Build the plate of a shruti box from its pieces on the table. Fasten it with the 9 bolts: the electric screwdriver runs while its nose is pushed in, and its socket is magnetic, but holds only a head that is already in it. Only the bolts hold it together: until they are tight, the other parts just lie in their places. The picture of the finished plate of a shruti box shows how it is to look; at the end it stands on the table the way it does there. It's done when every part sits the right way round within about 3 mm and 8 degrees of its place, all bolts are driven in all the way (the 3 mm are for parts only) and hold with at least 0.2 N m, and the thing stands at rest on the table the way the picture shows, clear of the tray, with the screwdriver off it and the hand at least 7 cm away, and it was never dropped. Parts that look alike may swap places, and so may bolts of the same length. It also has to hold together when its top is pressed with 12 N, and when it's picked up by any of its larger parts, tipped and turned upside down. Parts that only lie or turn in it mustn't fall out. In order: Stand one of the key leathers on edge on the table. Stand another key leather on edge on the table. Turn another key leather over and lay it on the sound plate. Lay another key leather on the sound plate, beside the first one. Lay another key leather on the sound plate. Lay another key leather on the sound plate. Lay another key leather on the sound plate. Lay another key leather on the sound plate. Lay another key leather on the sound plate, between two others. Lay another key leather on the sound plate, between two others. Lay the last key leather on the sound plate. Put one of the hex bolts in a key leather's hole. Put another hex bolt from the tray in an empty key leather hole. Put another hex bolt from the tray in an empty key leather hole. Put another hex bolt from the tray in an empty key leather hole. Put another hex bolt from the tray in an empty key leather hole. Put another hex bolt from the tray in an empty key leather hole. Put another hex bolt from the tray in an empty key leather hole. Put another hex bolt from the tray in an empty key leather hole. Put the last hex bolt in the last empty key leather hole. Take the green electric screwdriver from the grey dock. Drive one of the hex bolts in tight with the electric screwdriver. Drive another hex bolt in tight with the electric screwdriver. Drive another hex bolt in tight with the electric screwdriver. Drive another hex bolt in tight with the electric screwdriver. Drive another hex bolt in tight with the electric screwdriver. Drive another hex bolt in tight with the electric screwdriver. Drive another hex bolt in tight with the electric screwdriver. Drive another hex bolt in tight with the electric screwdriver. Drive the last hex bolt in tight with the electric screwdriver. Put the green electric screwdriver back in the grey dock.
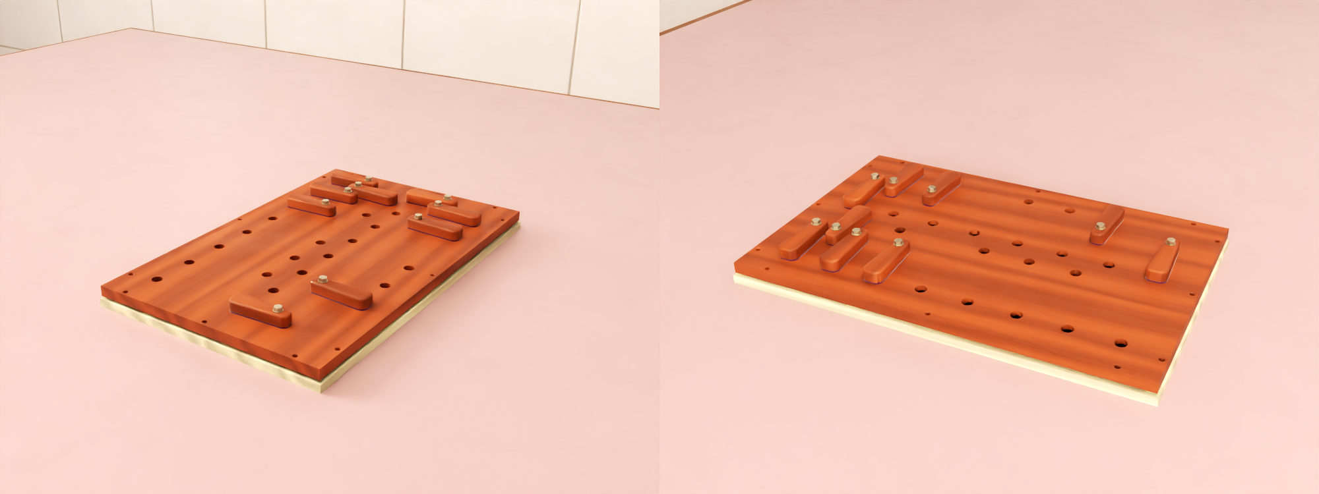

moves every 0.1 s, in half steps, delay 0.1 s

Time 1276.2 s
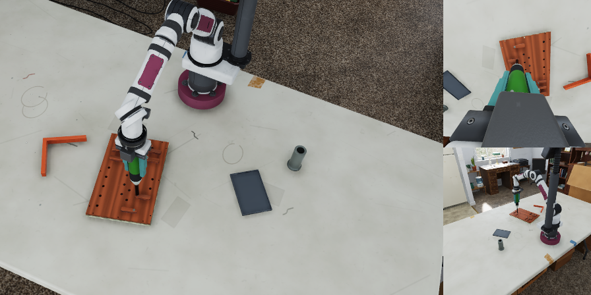C554 R468773421500600501408499539034

hold
R502504500
R500504500
hold
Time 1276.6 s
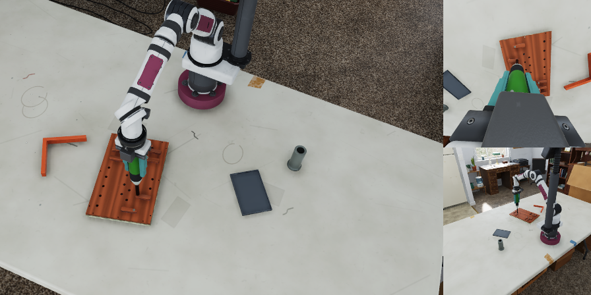C554 R468773421500600501408500539034

R500504500
R500504500
R500506500
hold
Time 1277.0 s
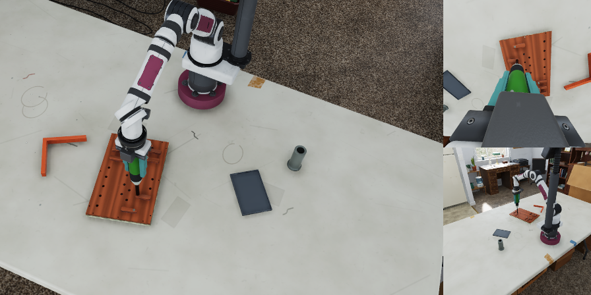C554 R468773421500600501408500539034

hold
hold
R500506500
hold
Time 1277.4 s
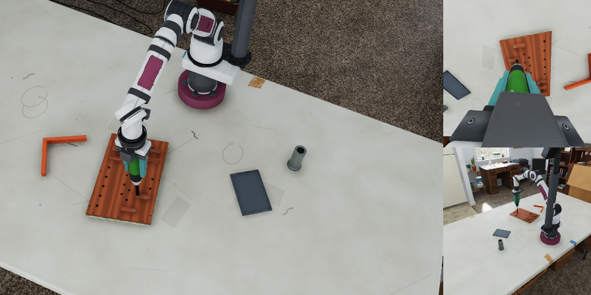C554 R468774421500600501408500539034

hold
R500506500
hold
hold
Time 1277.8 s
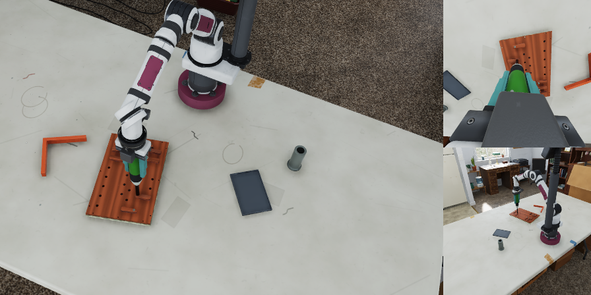C554 R468774421500600501408500539034

hold
hold
hold
hold
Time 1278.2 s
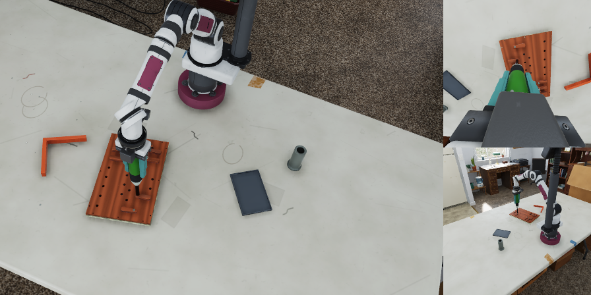C554 R468774421500600501408500539034

hold
hold
hold
hold
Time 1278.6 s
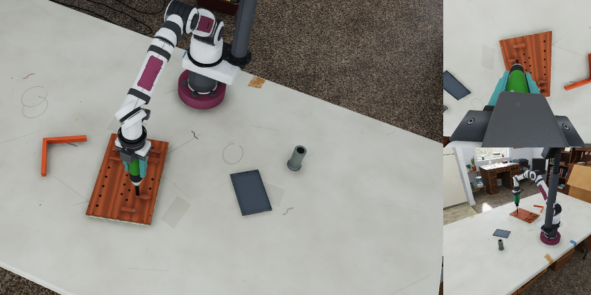C554 R468774421500600501408500539034

hold
hold
hold
hold
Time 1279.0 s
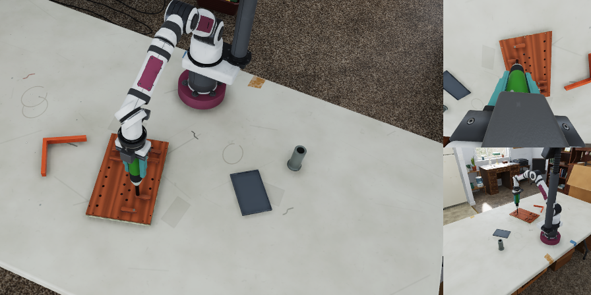C554 R468774421500600501408500539034

hold
hold
hold
hold
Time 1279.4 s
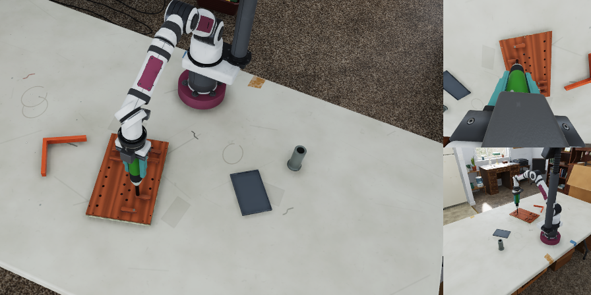C554 R468774421500600501408500539034

hold
hold
hold
hold
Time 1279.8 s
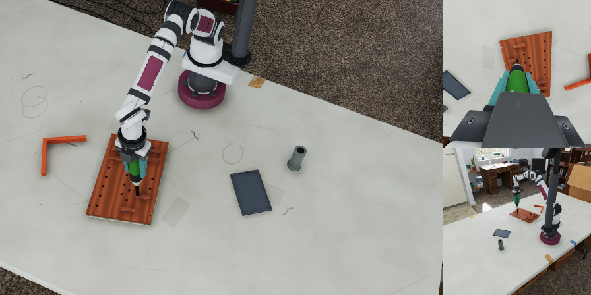C554 R468774421500600501408500539034

hold
hold
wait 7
R500504500
hold
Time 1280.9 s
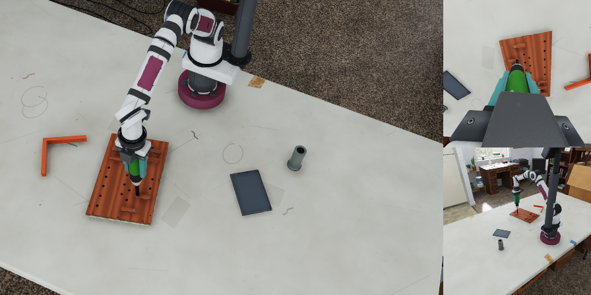C554 R468774421500600501408500539034

R500506500
hold
hold
hold
